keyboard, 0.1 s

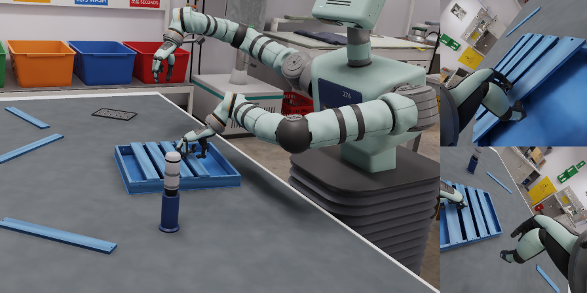R -151 340 1493, 0 100 0, -61 -1 -79, 22, tips 13 15 104, 12 63 106, 5 37 62. L -42 535 1322, -8 100 0, 94 8 33, 17, tips 14 -19 91, 14 -58 91, 5 -38 53. Base. Camera 567, 3 35 94, 100 -9 0

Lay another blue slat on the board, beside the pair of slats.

R> x1 L> x2 thumb 0 2 1 index 0 -3 1
